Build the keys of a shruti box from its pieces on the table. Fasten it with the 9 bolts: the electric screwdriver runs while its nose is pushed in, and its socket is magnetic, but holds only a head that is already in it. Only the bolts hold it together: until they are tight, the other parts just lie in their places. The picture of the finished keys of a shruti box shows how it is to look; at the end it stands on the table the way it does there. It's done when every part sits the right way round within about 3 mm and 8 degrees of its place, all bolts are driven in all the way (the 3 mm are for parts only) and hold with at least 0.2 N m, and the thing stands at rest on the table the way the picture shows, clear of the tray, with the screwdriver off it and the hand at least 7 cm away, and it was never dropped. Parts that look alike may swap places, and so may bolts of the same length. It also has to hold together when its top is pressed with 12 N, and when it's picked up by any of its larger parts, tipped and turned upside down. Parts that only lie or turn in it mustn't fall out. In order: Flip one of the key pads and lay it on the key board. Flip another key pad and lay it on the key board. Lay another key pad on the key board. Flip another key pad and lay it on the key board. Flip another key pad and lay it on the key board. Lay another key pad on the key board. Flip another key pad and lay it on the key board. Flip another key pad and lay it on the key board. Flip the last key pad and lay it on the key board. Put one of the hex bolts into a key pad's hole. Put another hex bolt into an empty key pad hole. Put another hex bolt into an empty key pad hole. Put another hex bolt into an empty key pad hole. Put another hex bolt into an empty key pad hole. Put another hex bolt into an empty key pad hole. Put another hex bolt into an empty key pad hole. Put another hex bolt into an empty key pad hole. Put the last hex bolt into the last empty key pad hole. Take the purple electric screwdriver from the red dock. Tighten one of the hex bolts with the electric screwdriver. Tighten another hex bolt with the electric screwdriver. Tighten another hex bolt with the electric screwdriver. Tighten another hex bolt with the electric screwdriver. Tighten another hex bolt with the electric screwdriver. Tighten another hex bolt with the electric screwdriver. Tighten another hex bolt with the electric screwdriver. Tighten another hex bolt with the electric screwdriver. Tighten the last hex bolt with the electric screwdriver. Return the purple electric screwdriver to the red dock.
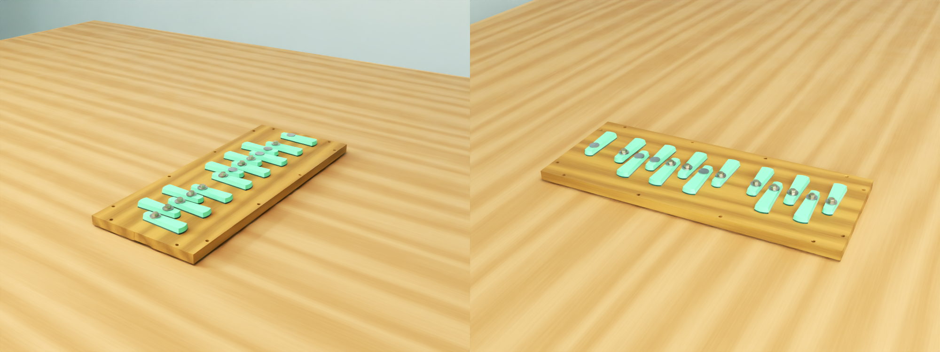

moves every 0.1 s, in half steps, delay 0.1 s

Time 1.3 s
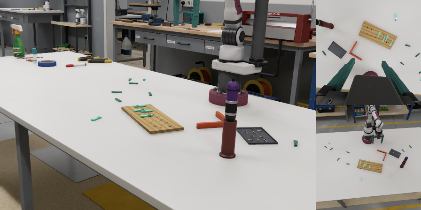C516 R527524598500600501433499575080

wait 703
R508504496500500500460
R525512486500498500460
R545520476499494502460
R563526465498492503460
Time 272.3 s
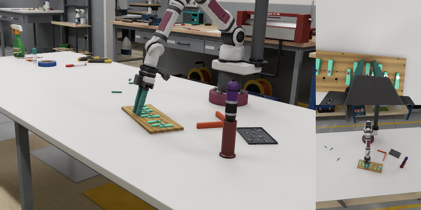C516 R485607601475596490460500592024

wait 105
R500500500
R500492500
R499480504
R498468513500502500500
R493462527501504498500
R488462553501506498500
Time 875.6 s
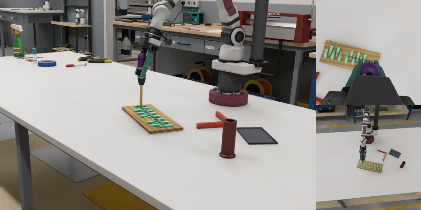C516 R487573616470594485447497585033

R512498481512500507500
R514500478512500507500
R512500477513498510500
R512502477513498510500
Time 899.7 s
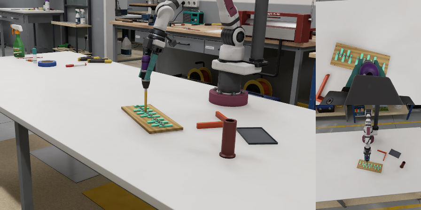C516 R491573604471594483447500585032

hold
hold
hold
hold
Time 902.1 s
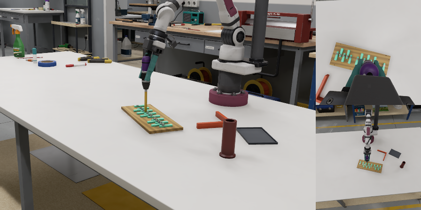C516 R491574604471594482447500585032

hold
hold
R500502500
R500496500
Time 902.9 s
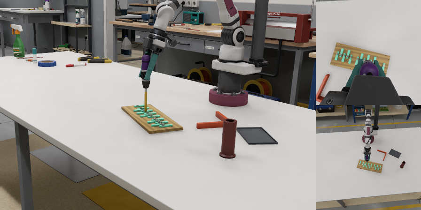C516 R491573604471594483447499585032

R507498488509500504500
R508498483512500507500
R510496480511500508500
R512496477511498508500
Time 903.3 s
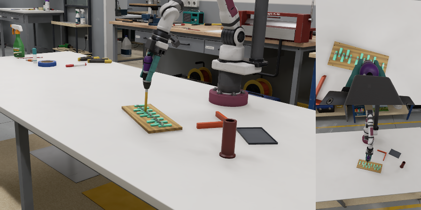C516 R493573601466594493448487584032

R517498478514498508500
R516502479514500508500
R513504480512500507500
R509504482512500507500
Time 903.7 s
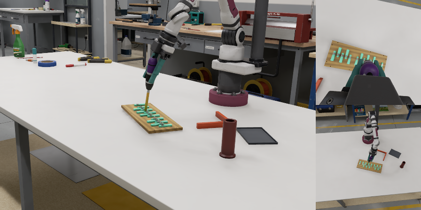C516 R495573597459591503449475582032

R506502485510498507500
R507500488506498505500
R505498494505500504500
R504496498
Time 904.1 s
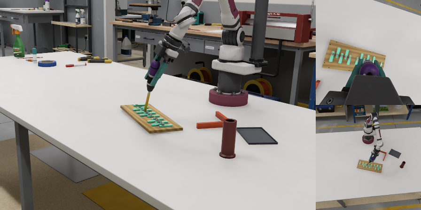C516 R497574594454588511451464579032

R503490500
R500488503498498499500
R494484511489500492500
R489482522476500485500
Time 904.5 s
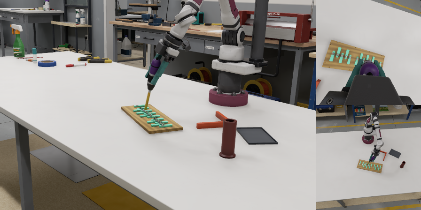C516 R497573594455589510450466580032

R484486525472500484504
R481490526472500484500
R484492525476500485500
R486494522480500487500
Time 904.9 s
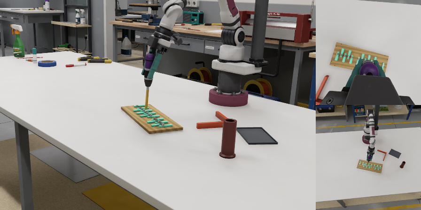C516 R493570600467594490447490584032

R492498514488502493500
R495500506
R499500502500500500500
hold
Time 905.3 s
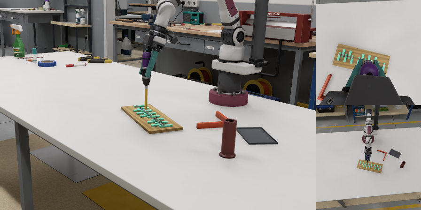C516 R492570602471594483448499585032

hold
R500498500
hold
hold
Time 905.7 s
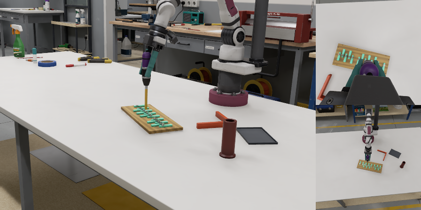C516 R492570602471594483447499585032

hold
hold
R500498500498500499500
hold
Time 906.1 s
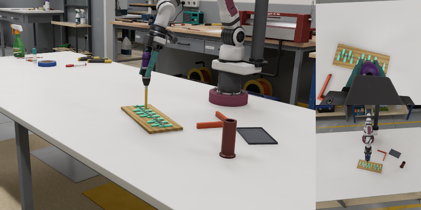C516 R492570602471594483447499585032

hold
hold
hold
hold
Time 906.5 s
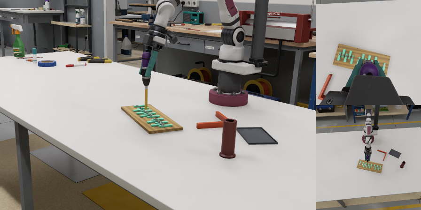C516 R492570602471594483447500585032

hold
hold
hold
hold
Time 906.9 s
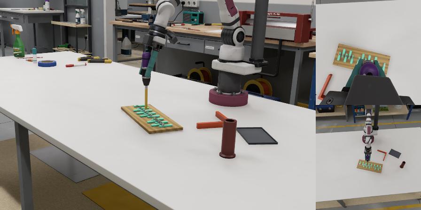C516 R492570602471594483447500585032

hold
hold
hold
hold
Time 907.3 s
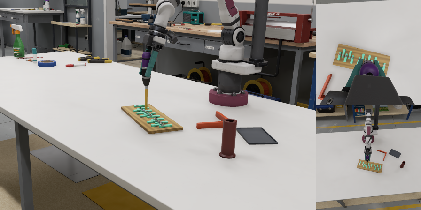C516 R492570602471594483447500585032

hold
hold
hold
hold
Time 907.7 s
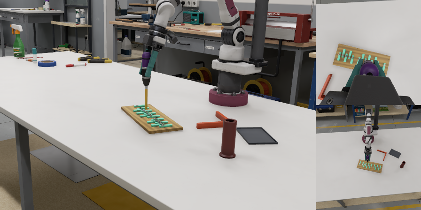C516 R492570602471594483447500585032

hold
hold
hold
hold
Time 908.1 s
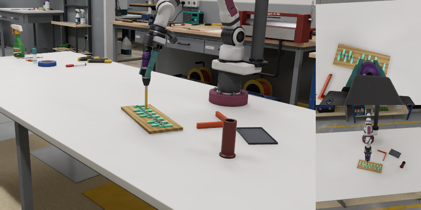C516 R492570602471594483447500585032

hold
hold
hold
hold
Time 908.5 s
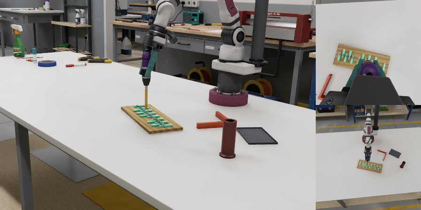C516 R492570602471594483447500585032

hold
hold
hold
hold
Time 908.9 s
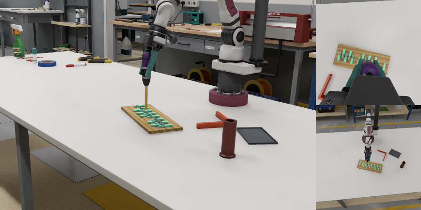C516 R492570602471594483447500585032

hold
hold
hold
hold
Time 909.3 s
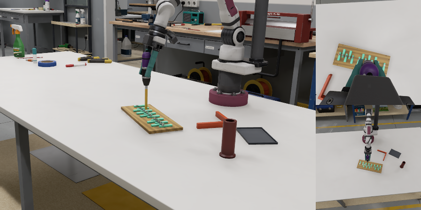C516 R492570602471594483447500585032

hold
hold
hold
hold
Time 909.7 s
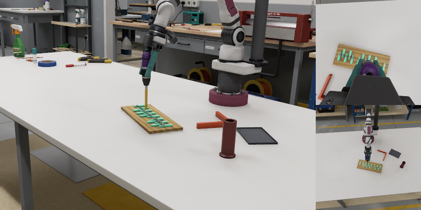C516 R492570602471594483447500585032

hold
hold
hold
R502498497
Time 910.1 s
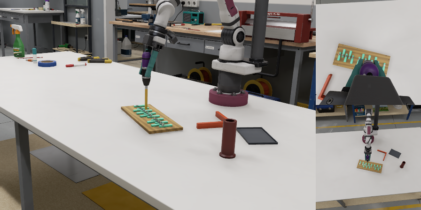C516 R492570602471594483447500585032

R502500491
R502500491
R502500491
R502502494
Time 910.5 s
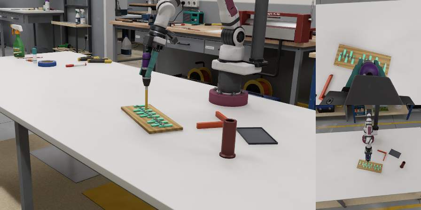C516 R492570601471594483447500585032

R501500496
hold
hold
hold
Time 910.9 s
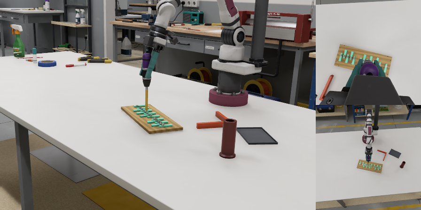C516 R492571600471594483447500585032

hold
hold
hold
hold
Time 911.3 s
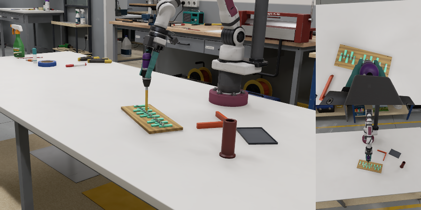C516 R492571600471594483447500585032

hold
hold
hold
hold
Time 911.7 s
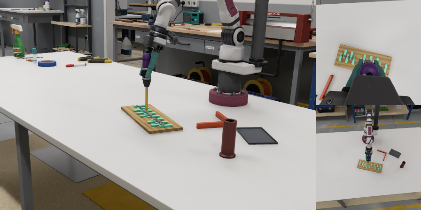C516 R492571600471594483447500585032

hold
hold
hold
hold
